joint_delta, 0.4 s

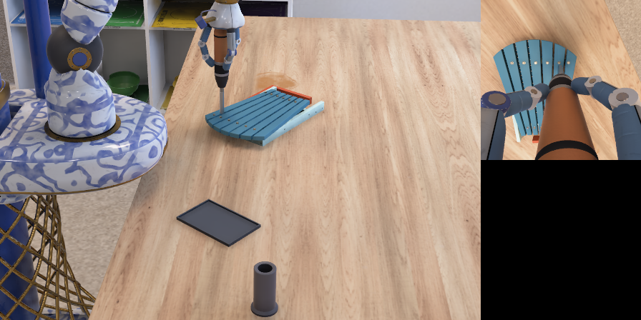R joints -24 25 29 109 -13 54 -55, 330 309 181, -6 -4 -100, -43 90 -1, 30, tips 0 -23 146, 25 7 147, -12 15 144. Torso joints 521. Base. Camera 501 -1493 903, -6 87 -48, 100 7 0

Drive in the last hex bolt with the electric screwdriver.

R507491501516503492495485t499522489i469488483m521484484
